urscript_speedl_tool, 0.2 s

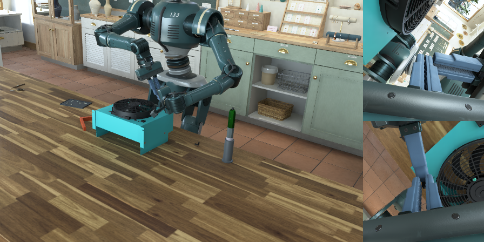R -82 532 1622, 38 92 -5, -85 33 -42, 9. L -69 554 1614, -36 18 91, -38 -92 3, 2. Base. Camera 770, 2 38 92, 100 -5 0

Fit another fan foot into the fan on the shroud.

speedl(in_tool([0.001, -0.001, 0.000, 0.00, 0.00, 0.00]), a=5) # right
rq_move(244) # right
speedl(in_tool([0.000, 0.000, 0.000, 0.00, 0.00, 0.00]), a=5) # left
rq_move(252) # left
set_base([0.000, 0.000, 0.00])
